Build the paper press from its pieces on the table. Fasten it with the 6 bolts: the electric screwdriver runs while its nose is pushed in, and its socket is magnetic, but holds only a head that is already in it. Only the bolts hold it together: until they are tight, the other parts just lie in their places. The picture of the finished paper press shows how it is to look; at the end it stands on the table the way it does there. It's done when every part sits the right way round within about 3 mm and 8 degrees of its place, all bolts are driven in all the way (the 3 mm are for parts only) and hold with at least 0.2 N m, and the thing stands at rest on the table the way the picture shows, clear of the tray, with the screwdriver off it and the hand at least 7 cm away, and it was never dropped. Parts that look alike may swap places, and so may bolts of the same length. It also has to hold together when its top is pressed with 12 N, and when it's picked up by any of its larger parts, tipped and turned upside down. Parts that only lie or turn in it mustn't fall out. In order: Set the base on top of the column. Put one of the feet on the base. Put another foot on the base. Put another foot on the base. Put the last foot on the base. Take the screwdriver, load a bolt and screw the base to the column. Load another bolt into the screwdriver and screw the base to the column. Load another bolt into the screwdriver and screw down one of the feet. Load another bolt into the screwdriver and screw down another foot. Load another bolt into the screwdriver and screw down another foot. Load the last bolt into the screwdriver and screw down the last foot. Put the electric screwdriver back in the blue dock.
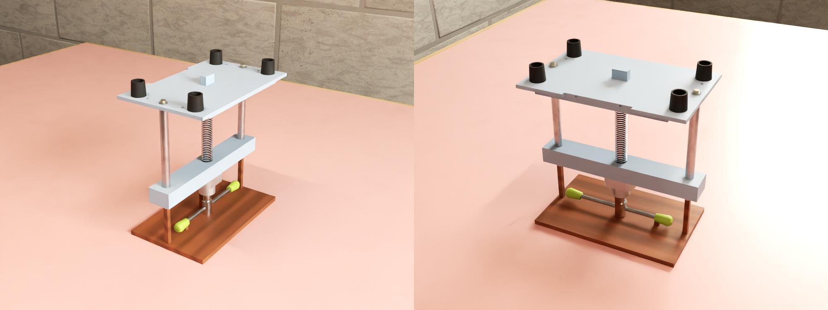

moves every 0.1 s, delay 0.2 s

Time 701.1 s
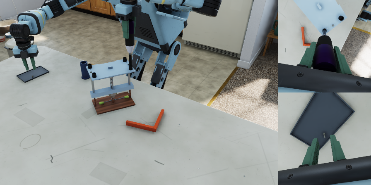C536 R354682556500600500599500514026e377623630 L490609494499600501550500587037e564578499

hold
L500504499
hold
hold
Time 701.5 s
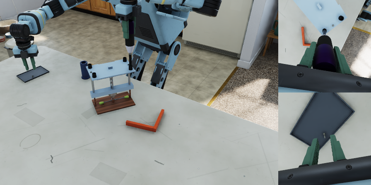C536 R354682556500600500599500514026e377623630 L490609494499600501550500587037e564578499

L500504500
hold
hold
hold
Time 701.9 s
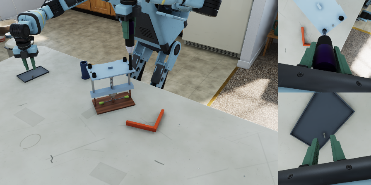C536 R354682556500600500599500514026e377623630 L490609494499600501550500587037e564578499

L500504500
hold
hold
hold
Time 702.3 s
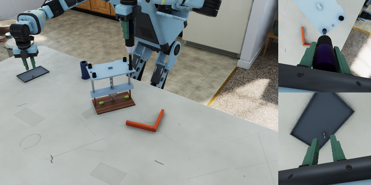C536 R354682556500600500599500514026e377623630 L490609494499600501550500587037e564578499

L500504500
hold
hold
L500504499
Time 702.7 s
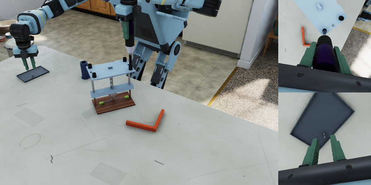C536 R354682556500600500599500514026e377623630 L490609494499600501550500587037e564578499

hold
hold
L500504500
hold
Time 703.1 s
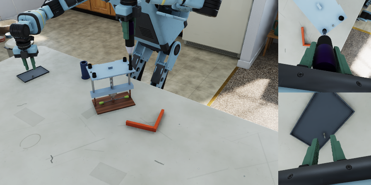C536 R354682556500600500599500514026e377623630 L490609494499600501550500587036e564579499

hold
hold
hold
hold
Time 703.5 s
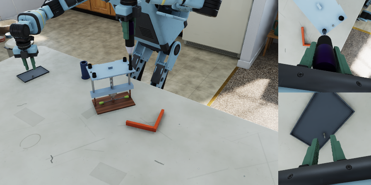C536 R354682556500600500599500514026e377623630 L490610494499600501550500587037e565579499

hold
hold
hold
hold
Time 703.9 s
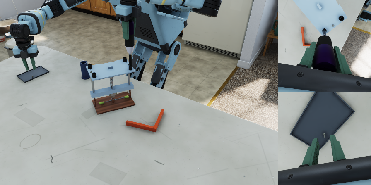C536 R354682556500600500599500514026e377623630 L490610494499600501550500587037e565579499

Le482551488
hold
L501504499
hold
hold
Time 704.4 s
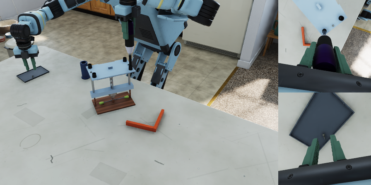C536 R354683557500600500599500513026e376625630 L490609494499600500550500586037e559591495

L500504500
hold
hold
hold
